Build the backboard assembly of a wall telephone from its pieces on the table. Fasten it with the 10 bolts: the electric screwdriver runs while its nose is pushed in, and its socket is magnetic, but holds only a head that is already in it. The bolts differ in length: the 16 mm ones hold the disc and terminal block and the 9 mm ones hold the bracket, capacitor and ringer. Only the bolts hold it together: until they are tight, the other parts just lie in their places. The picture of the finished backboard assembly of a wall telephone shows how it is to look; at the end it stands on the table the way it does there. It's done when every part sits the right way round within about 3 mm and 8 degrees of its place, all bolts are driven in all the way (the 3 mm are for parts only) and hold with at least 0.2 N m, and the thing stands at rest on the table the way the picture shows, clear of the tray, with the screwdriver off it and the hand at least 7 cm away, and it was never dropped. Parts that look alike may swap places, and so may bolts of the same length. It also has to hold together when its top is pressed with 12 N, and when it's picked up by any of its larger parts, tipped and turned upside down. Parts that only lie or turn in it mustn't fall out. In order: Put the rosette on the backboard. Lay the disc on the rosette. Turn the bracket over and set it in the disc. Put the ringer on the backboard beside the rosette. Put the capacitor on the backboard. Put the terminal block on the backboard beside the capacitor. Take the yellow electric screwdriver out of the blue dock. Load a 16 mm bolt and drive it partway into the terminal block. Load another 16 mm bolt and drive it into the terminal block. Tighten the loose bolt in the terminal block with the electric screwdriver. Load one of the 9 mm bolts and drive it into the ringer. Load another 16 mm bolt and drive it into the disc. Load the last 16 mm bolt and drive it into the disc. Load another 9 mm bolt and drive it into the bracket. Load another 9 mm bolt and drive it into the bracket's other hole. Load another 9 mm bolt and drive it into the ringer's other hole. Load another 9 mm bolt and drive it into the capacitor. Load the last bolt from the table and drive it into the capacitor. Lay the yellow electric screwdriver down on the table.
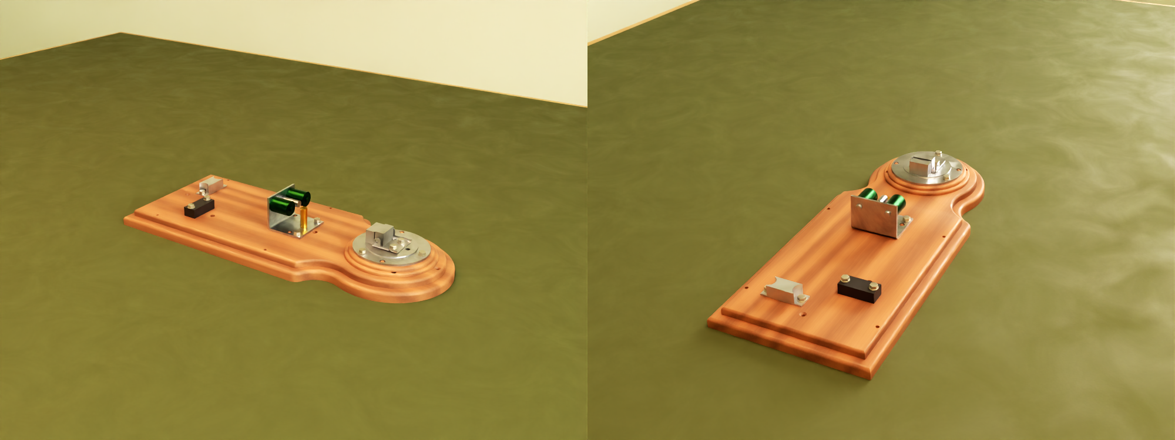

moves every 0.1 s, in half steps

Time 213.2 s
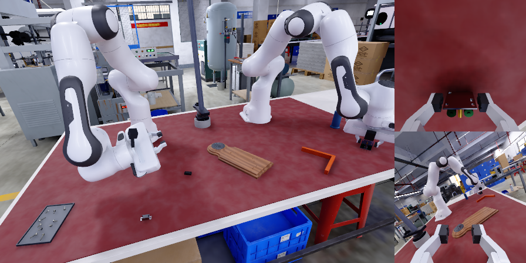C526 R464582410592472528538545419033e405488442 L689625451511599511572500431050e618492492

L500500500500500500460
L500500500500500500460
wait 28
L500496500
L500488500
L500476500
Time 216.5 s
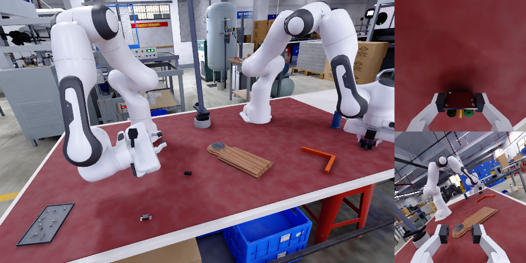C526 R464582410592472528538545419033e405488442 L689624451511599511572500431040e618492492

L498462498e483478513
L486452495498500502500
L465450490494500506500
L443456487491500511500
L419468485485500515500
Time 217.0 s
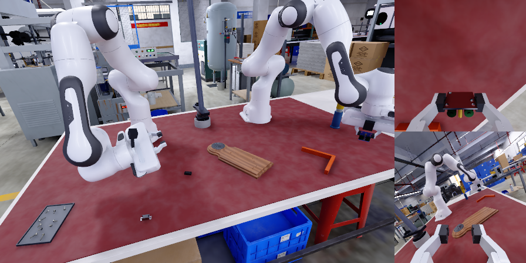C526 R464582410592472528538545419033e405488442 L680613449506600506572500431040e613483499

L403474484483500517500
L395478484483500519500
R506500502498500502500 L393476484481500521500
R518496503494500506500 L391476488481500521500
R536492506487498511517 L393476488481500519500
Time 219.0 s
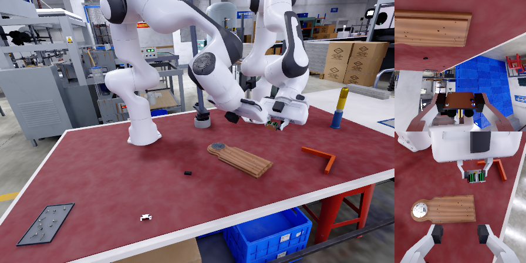C526 R542570419549575543566500425050e439473468 L568588431447564444572499430040e589466528

R567506510481482519500 L427484488487500515500
R545516509489490511500 L452490493491500511500
R525520511494496504500 L472496496
R510520507 L488498499498502502500
R506512506 L498498500
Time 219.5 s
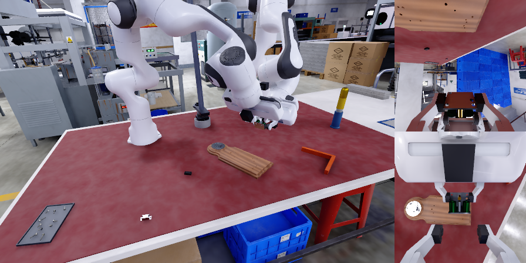C526 R551574422540582541572500430050e446477464 L558586430443557441572500430040e587467527

R502506502
hold
hold
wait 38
R500502500
R502506504
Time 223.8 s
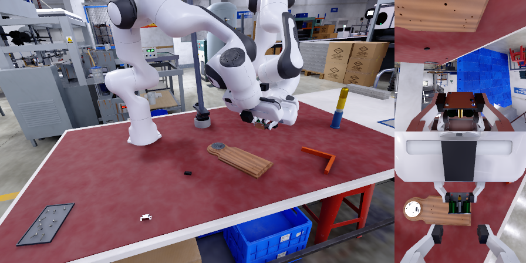C526 R551574422541582541571499430050e446477464 L558586430443557441571500430040e587467527

R504512508
R511522511502500500500
R515530513
R515530515
R513524513
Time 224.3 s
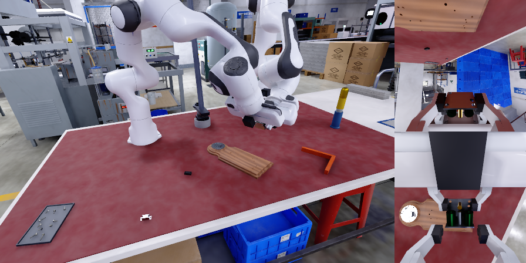C526 R554581425541581542571500430050e448479462 L558586430443557441571500430040e587467527

R509516510
R504512506e499506490
hold
R500502500
hold
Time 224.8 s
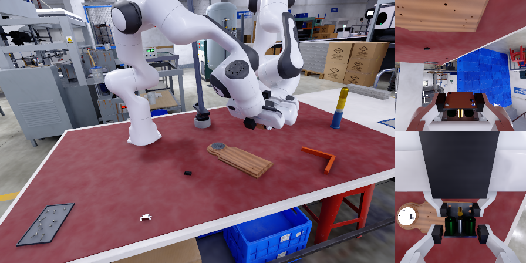C526 R555583427541581542571500430050e449480460 L558586430443557441571500430040e587467527

R500500500500500500460
R500500500500500500460
R500500500500500500460
hold
R500500500500500500490
R500500500500500500490
R500500500500500500490
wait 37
L500500500500500500514
L500500500500500500509
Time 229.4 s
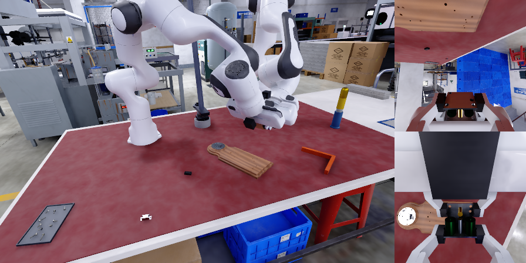C526 R555583427541581542571500430040e449480460 L558586430443557441571500430040e587467527

hold
hold
hold
L502498500
L504496502
L508492508
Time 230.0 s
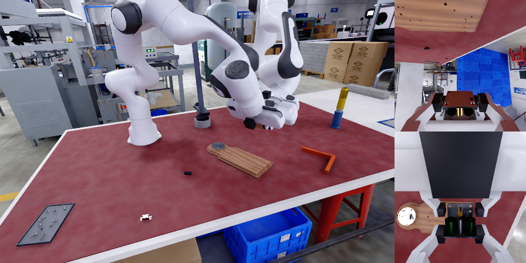C526 R555583427541581542571500430040e449480460 L558585430443557441571500430049e587466528

L513488515
L521482521
L531480524
L548484529
R498500500500498500500 L562490532
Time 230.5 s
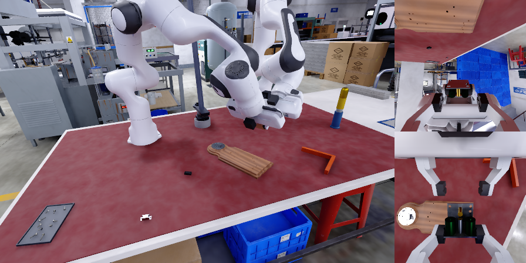C526 R555583427541581542571500430040e449480460 L566581436443557441571500430049e587465537

R496504502496492498500 L576498530
R492510506490484499500 L582508527
R487520513484470501500 L586516527
R481528517476456501500 L586518527
R477538517474446502500 L582518525
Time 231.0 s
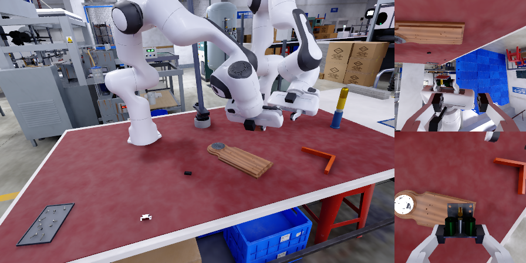C526 R552587429532586540585493448040e450480461 L587583443443557441571500430049e591464542

R475542519474440502500 L572516524
R471546522474436504500 L553510515
R469544524474432504500 L533506508
R471542524478430505500
R471542522482430507500 L504500502
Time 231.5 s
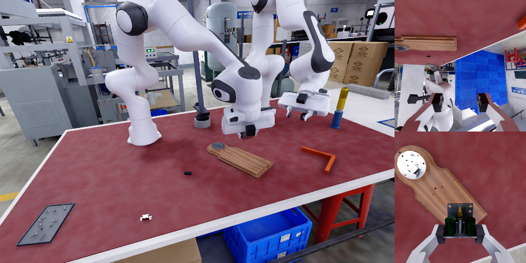C526 R545599435508595531599489509040e453482461 L599586447443557441571500430049e594464540

R471542524486430509500
R471542524489432511500
R477544521492440508500
R481546515496452508500
R486544509498470506500
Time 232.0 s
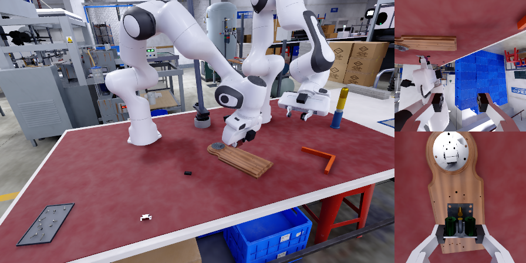C526 R538610440485597521578498563040e458486459 L599586447443557441571500430049e594464540

R492538504498484502500
R496532502
R498526502500498500500
R500514500
R500506500
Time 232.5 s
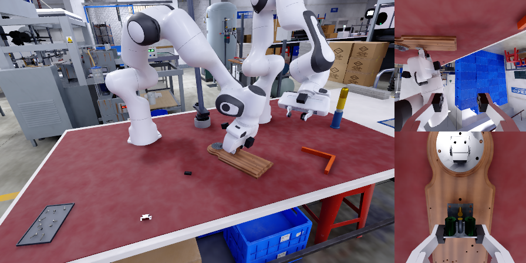C526 R537618441482597519573500568040e461490457 L599586447443557441571500430049e594464540

hold
hold
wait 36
R500502500
R500506500
R500510500
